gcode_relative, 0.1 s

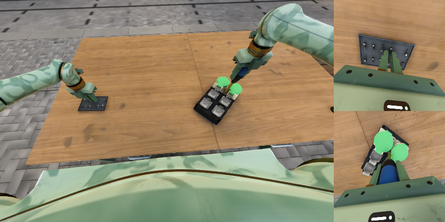R 486 -363 181, 1 -1 -100, 0 -100 1, 36. L 523 379 27, 0 0 -100, -12 -99 0, 9. Base. Camera 141 -5 561, 45 -4 -89, -9 -100 0

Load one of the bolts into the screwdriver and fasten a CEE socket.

T1 G91 G1 X0.0 Y0.0 Z0.0 A0.0 B0.0 C0.0 S26.2
T2 G91 G1 X0.0 Y0.8 Z-2.2 A0.0 B0.0 C0.0 S9.6
